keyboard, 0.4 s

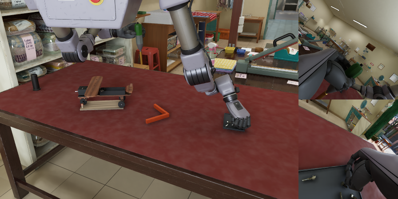R 415 630 1005, 1 100 0, 53 0 -85, 0, tips 15 40 107, 21 52 109, 5 44 68, -12 41 60, -27 38 55. L -55 232 1266, 53 11 -84, -84 18 -51, 27, tips 15 -25 124, 22 -67 126, 5 -67 125, -12 -66 122, -31 -62 109. Base. Camera 1391, 0 43 90, 100 1 0

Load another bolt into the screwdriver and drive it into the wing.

R> r5 w1 L> x15 ring 1 1 -1
